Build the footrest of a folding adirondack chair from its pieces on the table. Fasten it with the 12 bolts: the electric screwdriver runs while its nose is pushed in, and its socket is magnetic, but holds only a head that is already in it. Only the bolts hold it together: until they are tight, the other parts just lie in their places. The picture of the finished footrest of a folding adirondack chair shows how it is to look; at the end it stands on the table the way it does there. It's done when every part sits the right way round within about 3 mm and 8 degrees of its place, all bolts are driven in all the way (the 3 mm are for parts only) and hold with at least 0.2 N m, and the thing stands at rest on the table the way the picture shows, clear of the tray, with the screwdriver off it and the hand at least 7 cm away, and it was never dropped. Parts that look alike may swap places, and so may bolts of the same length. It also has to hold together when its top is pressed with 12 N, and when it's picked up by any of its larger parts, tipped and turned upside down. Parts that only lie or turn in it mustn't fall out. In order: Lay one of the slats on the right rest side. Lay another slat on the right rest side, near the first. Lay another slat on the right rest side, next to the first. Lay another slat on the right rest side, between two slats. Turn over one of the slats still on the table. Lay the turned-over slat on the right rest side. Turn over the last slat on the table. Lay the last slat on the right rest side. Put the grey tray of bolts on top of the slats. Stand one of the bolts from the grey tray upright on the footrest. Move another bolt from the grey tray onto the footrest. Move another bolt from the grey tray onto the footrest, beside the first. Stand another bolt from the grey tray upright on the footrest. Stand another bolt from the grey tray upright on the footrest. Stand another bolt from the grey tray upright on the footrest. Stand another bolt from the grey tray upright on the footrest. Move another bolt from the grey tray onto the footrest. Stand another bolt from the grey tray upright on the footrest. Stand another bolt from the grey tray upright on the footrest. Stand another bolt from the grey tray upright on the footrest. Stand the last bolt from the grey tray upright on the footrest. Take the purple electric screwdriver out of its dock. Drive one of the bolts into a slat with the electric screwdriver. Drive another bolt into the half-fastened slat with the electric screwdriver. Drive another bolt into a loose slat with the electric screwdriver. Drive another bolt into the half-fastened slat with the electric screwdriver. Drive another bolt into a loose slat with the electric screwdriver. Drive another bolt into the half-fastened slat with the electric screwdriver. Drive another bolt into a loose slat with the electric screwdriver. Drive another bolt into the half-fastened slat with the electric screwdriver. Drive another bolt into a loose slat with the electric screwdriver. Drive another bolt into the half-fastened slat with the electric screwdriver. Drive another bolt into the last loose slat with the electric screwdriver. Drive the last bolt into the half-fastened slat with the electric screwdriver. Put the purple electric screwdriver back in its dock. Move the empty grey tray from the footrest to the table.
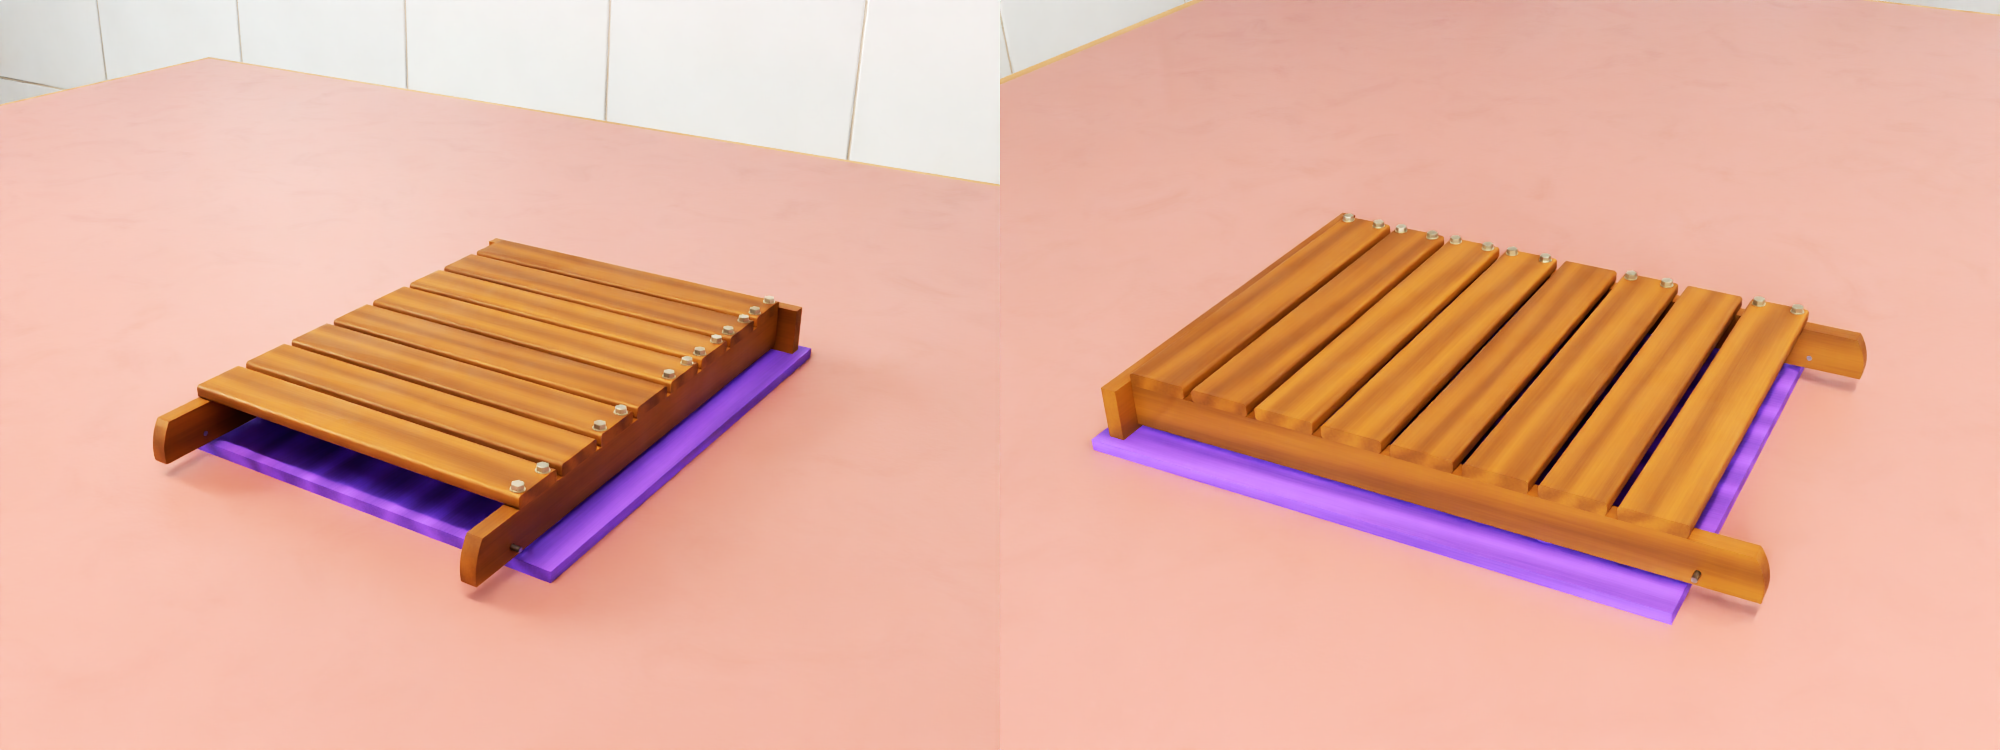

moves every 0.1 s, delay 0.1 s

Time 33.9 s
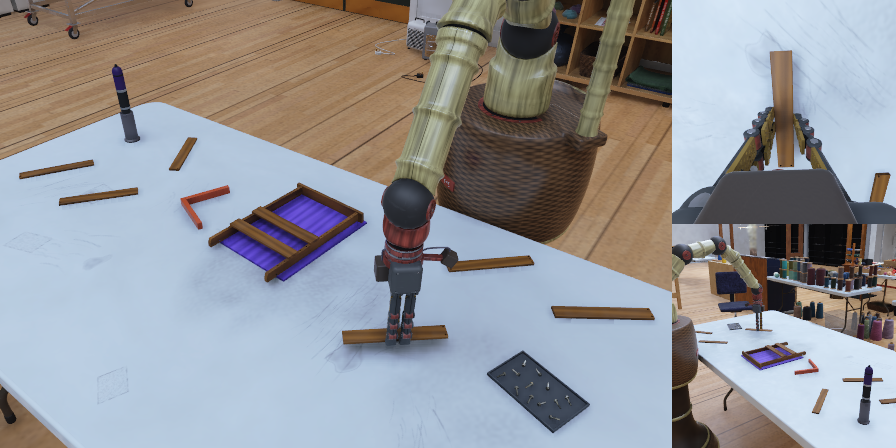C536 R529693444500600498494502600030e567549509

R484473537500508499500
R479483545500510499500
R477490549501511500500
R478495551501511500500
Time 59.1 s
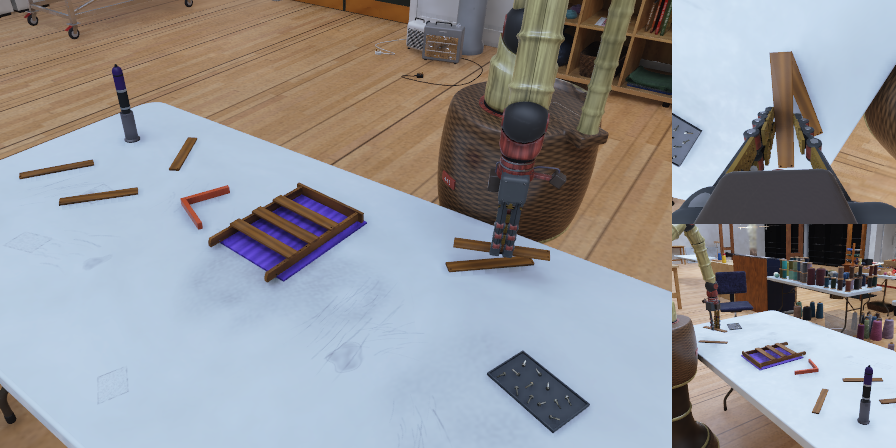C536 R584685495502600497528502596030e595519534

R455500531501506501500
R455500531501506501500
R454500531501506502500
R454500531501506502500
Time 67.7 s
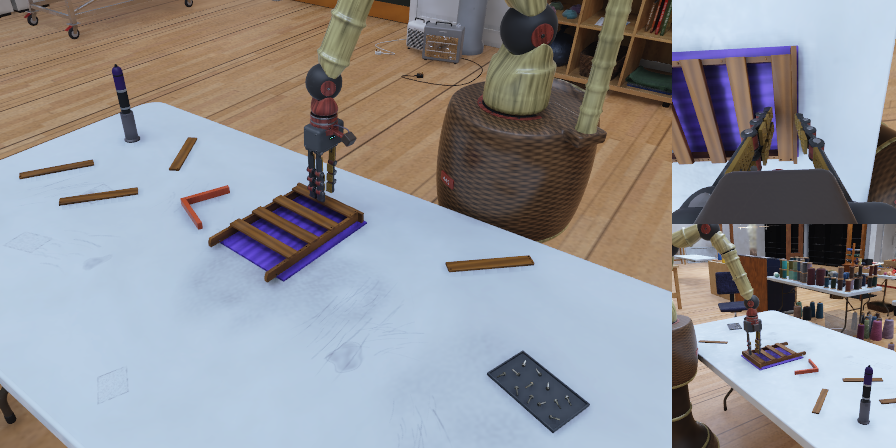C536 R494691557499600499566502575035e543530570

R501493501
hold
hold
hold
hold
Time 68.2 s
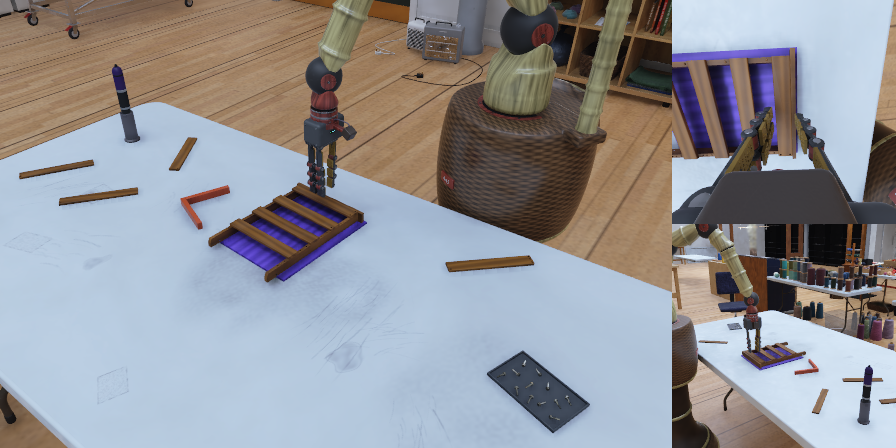C536 R494688557499600499566502575035e544528571

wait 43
B501496502
B502491504
B504484507
B506478510
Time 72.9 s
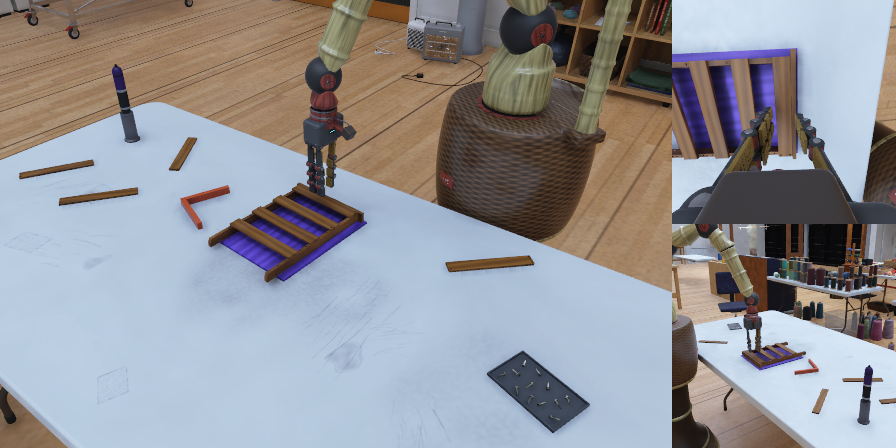C536 R493688558499600499566501575035e542528573

B507472514
B508466516
B510461518
B512456521
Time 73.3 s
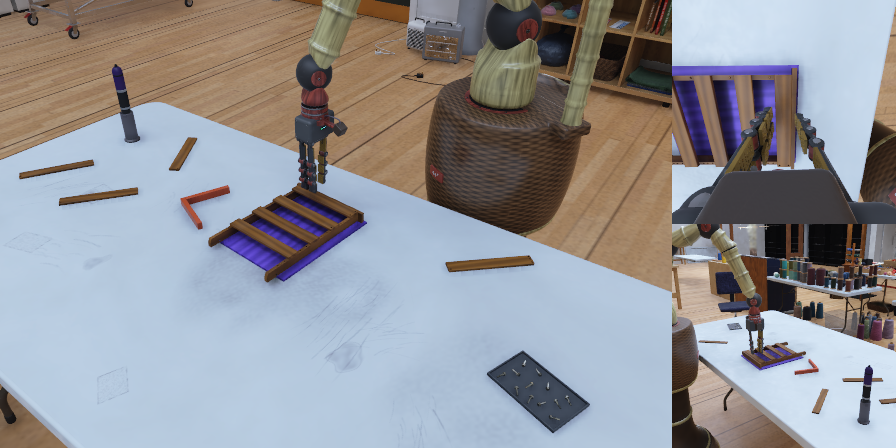C536 R488688562499600499563502578035e537528579

B513451523
B514446525
B515442527
B516439529
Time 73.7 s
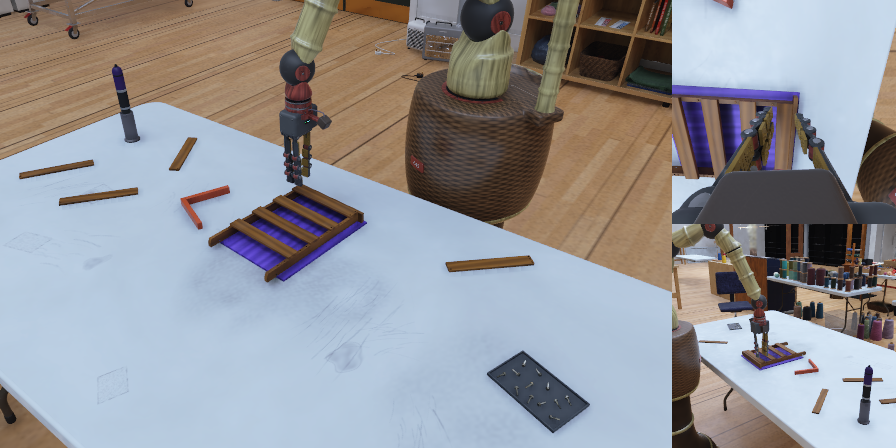C536 R477688571499600499557501582035e525528591

B517436530
B518434531
B518432532
B519430533
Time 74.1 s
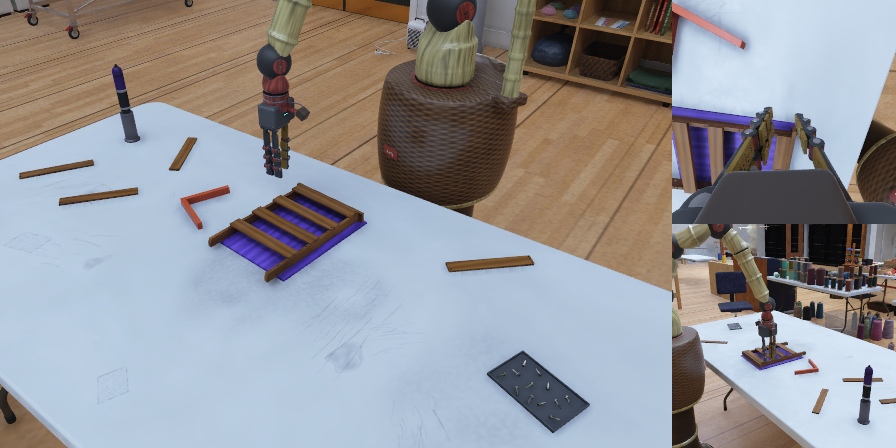C536 R460688582499600499549502587035e504528608

B519429534
B519429534
B519430533
B519430533
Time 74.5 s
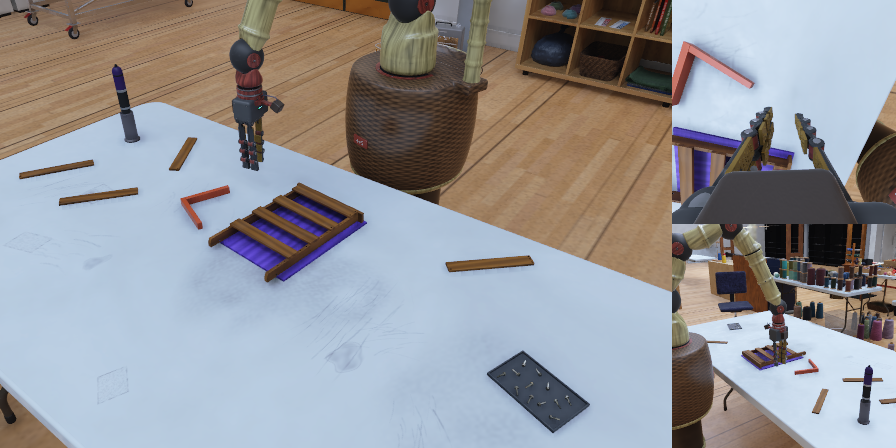C536 R443688591500600498540502592035e484528622

B518432532
B517434531
B517436530
B516439529
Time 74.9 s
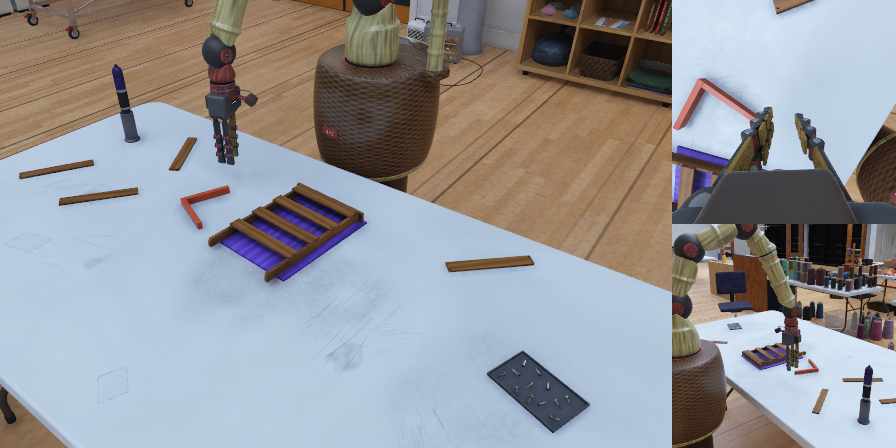C536 R425688598500600498530502595035e463528632

B515443527
R501498500 B514448524
B513452522
B511456521
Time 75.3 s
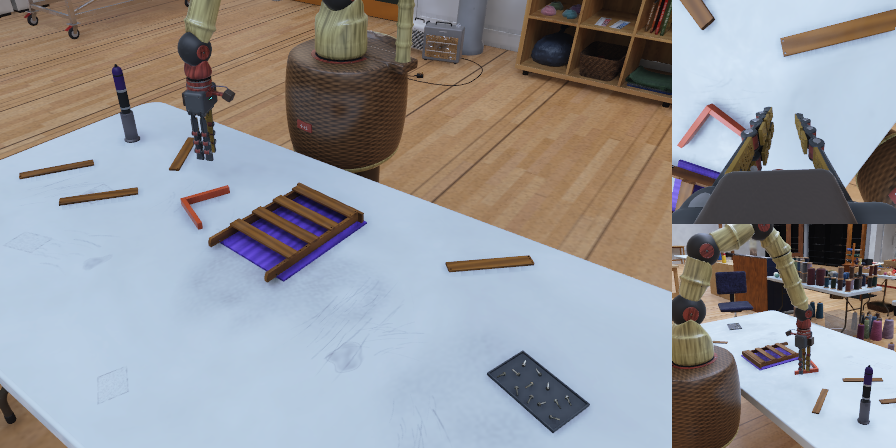C536 R410688603500600498523502597035e446528639

B510461518
B508467515
B507473513
B505480510
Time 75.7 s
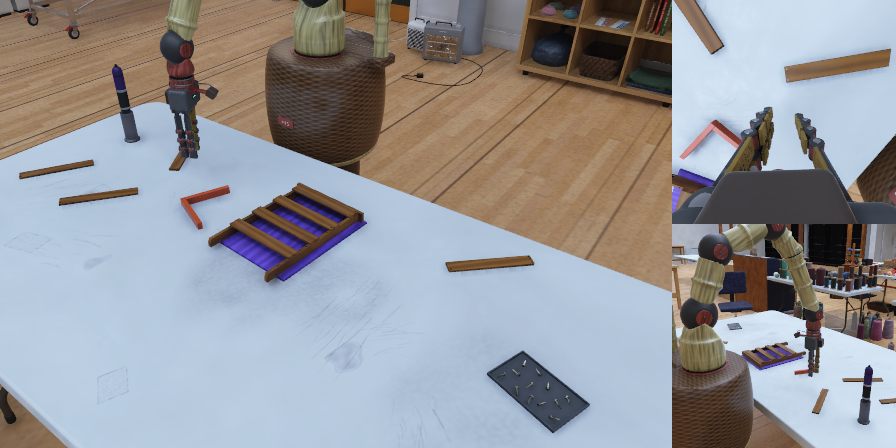C536 R400688605500600498518502598035e435528643

B504486507
B502491504
hold
hold
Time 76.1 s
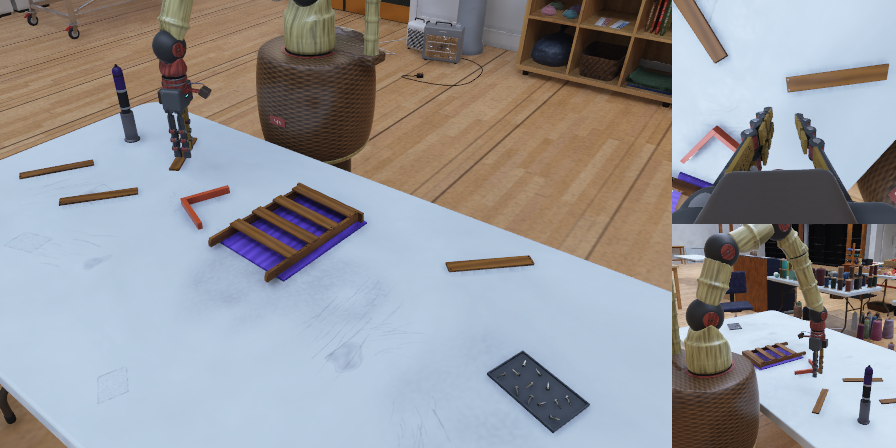C536 R397688606500600498516502599035e432528644

hold
hold
hold
hold
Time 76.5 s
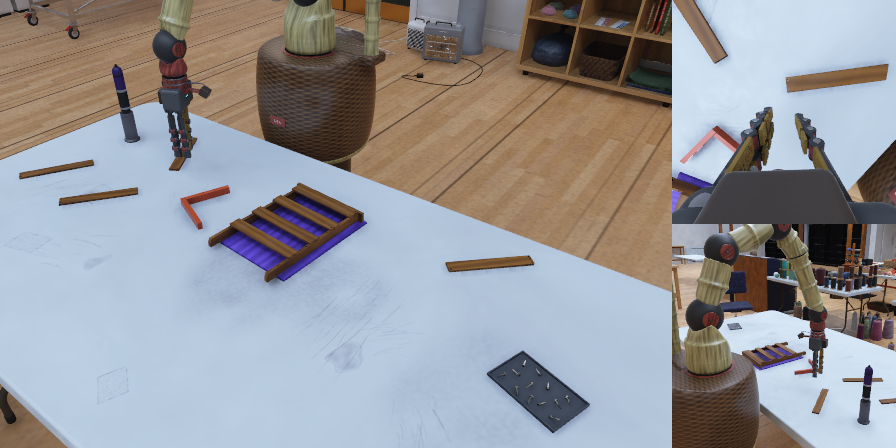C536 R397688606500600498516502599035e432528644

hold
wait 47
R499498500500500500509
R494495497500498500500
R486493492500496500500
